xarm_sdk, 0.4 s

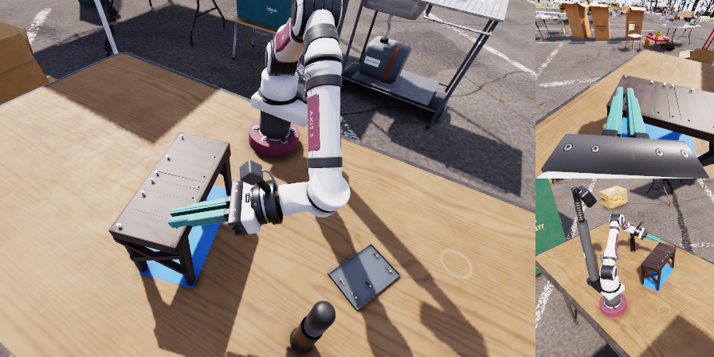R 493 66 228, 48 -82 -31, -87 -49 -3, 6. Camera 645 293 619, -59 -28 -76, -49 87 7
arm.set_servo_cartesian([493.5, 66.4, 227.6, -173.6, -71.9, -66.4])
arm.set_gripper_position(64)

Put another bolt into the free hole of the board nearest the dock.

arm.set_servo_cartesian([491.6, 64.1, 213.6, -180.3, -72.5, -59.6])
arm.set_gripper_position(39)
